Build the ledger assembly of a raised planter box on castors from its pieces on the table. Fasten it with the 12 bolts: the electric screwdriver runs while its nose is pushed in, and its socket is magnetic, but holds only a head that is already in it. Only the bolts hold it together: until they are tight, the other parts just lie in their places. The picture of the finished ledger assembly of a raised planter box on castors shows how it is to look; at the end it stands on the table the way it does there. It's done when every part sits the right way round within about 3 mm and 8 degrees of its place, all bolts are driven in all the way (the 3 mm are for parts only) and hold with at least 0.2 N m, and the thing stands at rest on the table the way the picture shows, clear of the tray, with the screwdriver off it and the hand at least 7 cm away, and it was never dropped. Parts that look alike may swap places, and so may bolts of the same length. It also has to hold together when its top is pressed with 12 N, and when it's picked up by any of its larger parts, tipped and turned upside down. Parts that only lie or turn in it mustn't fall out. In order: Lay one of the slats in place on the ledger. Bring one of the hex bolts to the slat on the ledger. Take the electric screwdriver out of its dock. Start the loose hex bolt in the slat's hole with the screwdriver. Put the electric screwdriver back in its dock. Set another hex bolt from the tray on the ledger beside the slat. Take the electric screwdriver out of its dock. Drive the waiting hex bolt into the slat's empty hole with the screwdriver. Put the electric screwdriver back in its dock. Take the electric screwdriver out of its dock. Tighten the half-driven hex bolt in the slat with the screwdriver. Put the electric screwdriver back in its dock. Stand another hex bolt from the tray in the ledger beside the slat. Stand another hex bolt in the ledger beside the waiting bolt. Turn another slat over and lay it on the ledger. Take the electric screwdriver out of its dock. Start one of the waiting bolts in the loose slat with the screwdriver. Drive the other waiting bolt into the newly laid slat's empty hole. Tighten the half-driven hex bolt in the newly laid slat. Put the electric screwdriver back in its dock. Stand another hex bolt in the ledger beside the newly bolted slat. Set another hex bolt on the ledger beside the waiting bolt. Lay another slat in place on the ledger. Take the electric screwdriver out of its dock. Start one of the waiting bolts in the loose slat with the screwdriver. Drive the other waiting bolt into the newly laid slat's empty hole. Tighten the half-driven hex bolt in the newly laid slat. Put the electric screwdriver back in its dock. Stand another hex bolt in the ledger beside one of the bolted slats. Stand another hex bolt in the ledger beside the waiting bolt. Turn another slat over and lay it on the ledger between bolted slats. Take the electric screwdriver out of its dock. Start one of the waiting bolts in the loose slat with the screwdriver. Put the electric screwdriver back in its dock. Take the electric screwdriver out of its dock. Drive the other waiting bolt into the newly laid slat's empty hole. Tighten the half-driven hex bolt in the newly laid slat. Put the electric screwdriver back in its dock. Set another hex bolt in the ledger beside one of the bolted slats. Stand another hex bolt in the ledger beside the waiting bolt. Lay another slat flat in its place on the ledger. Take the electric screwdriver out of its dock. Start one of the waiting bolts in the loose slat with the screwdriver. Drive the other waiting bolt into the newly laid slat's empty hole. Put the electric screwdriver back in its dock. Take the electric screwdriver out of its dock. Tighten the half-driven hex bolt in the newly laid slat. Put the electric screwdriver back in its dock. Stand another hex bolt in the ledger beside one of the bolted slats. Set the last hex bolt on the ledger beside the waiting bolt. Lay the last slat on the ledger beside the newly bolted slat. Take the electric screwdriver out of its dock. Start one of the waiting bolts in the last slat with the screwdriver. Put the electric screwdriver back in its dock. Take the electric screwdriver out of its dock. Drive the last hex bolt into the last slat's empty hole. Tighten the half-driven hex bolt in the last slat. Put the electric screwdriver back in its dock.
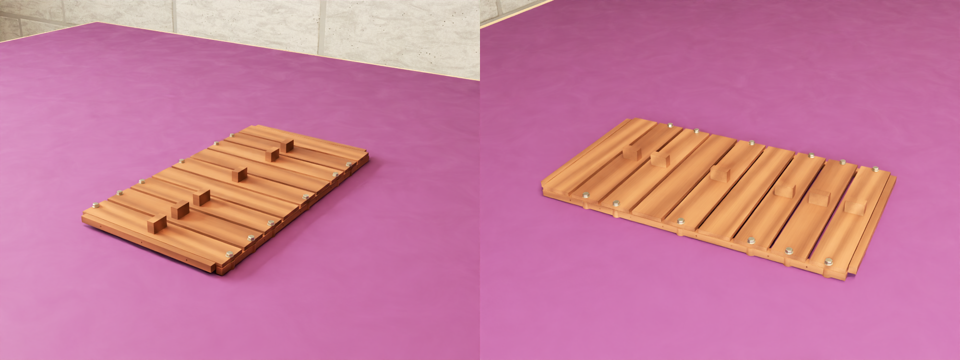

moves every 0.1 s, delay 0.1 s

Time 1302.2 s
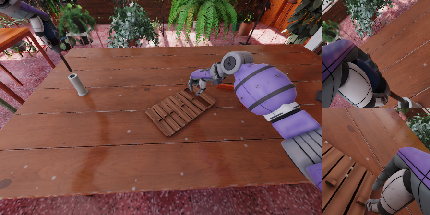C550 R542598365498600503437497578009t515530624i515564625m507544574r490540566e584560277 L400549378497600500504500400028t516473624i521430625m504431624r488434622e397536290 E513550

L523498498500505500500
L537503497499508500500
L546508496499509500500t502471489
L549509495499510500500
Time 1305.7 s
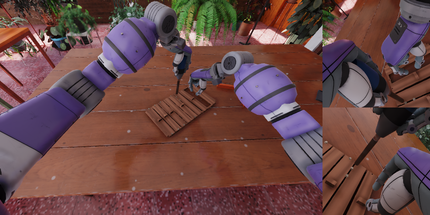C550 R542597365498600503437497578009t515530624i515564625m507544574r490540566e584560277 L522573368496600498427496432028t516473624i522430625m504431624r488434622e451552312 E513550

L499504499
L499504498t503472489
L500504498
L500504499
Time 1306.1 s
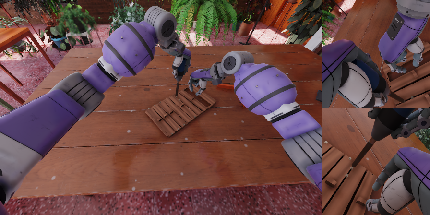C550 R542597365498600503437497578009t515530624i515564625m507544574r490540566e584560277 L522575368496600498427496432028t516473624i522430625m504431624r488434622e451553311 E513550

L500504499
L500503500
L500503500
L500504500
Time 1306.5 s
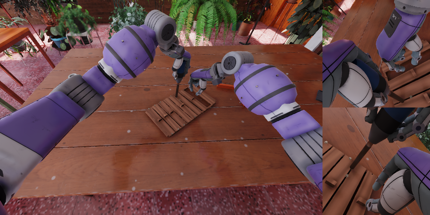C550 R542597365498600503437497578009t515530624i515564625m507544574r490540566e584560277 L522577367496600498427496432028t516473624i522430625m504431624r488434622e450554310 E513550

L500499500
hold
hold
hold
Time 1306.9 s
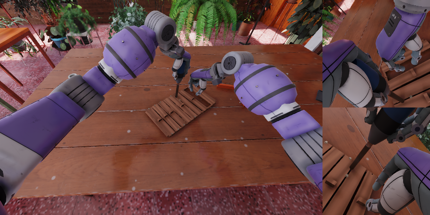C550 R542597365498600503437497578009t515530624i515564625m507544574r490540566e584560277 L522578367496600498427496432027t516473624i522430625m504431624r488434622e450554310 E513550

hold
hold
hold
hold
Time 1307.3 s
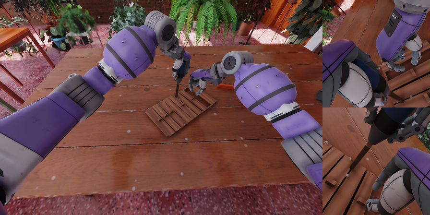C550 R542597365498600503437497578009t515530624i515564625m507544574r490540566e584560277 L522578367496600498427496432027t516473624i522430625m504431624r488434622e450554310 E513550

hold
L500498500
hold
L500498501
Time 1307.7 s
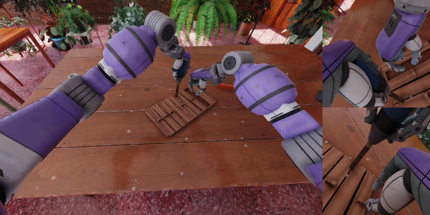C550 R542597365498600503437497578009t515530624i515564625m507544574r490540566e584560277 L522578367496600498427496432028t516473624i522430625m504431624r488434622e450554310 E513550

hold
hold
L500501500
L500504500
